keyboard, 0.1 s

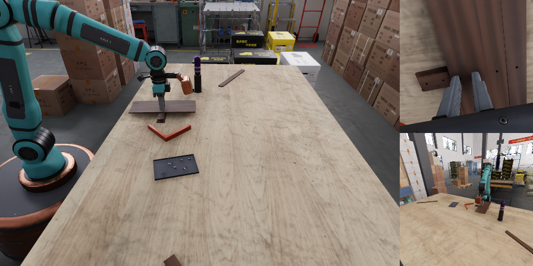R -181 534 971, 1 100 0, -1 0 100, 18. Base. Camera 572, -1 58 82, 100 1 0

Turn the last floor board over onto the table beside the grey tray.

> r11
